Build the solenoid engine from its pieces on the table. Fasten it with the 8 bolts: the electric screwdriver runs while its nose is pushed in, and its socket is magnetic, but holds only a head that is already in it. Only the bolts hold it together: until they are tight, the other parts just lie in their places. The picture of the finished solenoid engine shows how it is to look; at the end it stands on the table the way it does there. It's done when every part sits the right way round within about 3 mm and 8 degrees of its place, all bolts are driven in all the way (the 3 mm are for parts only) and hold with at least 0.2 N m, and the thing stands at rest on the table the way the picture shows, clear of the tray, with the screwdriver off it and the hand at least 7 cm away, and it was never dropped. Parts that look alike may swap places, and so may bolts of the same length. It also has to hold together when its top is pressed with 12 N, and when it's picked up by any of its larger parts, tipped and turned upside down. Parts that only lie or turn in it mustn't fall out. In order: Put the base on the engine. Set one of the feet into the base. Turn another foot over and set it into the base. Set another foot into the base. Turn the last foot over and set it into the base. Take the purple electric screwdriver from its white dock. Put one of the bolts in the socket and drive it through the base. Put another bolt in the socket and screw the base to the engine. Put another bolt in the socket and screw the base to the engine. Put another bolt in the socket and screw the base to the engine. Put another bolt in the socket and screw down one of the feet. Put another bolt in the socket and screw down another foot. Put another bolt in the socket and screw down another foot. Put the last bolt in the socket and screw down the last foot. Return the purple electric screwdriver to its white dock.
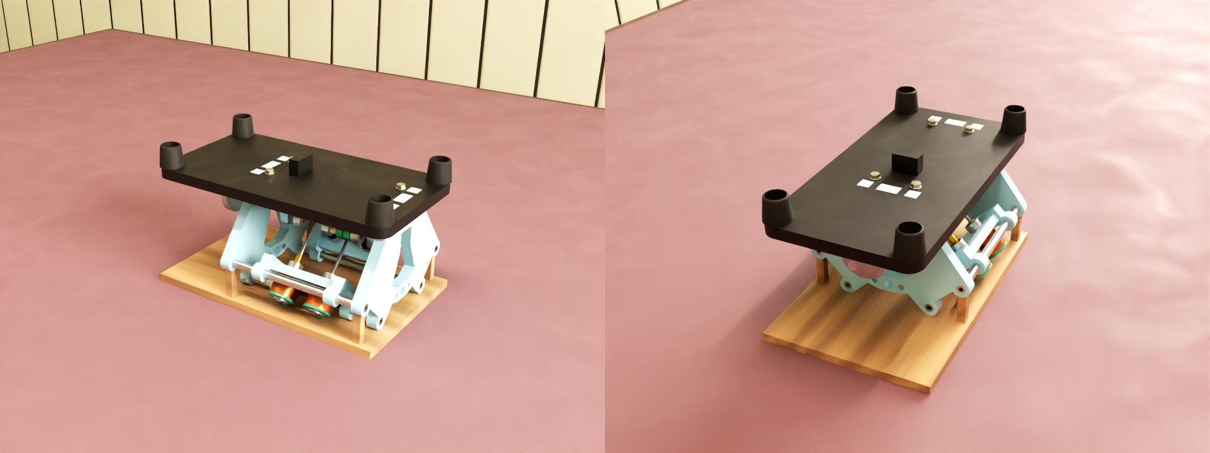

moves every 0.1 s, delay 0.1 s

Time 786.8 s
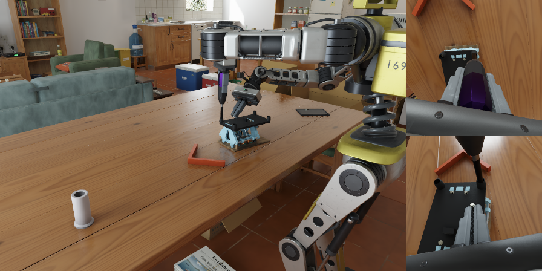C522 R536602547448564443426501567002e637570578 L524575540498600501472499596032e514523469

hold
hold
hold
hold
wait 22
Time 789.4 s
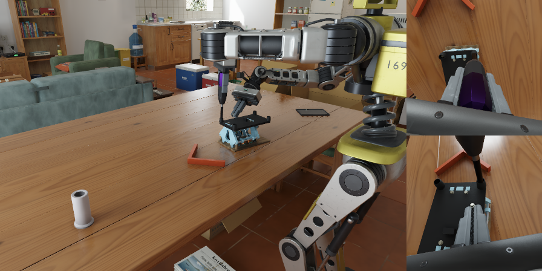C522 R536602547448564443426501567002e637570578 L524575540498600501473499596032e514523469

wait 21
R500501500
R500502500
R500504500
R499505500
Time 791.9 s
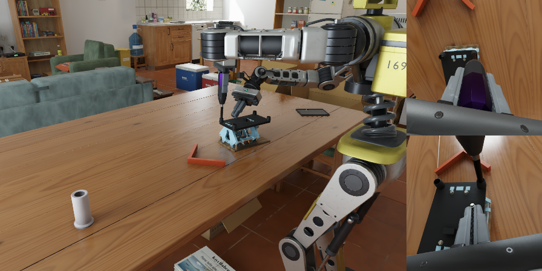C522 R536602547448564443426501567002e637570578 L524575540498600501473499596032e514523469

R499505500 L500502500
R500504500 L500500500
R500504500 L500498500
L499495499
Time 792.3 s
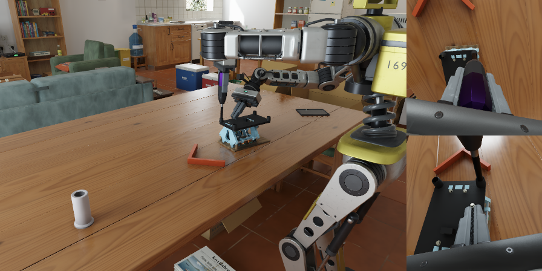C522 R536603547448563443426501567002e637570578 L524574540498600501473499596032e514523469

L499492499
L500488500
L500486500
L500487500
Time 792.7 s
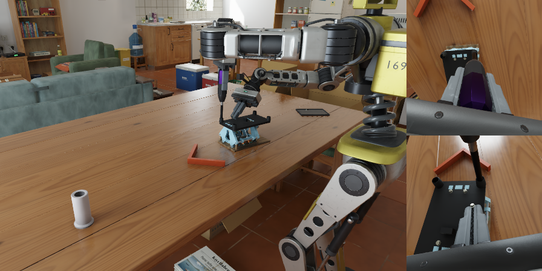C522 R536603547448563442426501567002e637570578 L524571540498600501473499596032e513522469

L499486500
L499485501
L500484501
L500485500
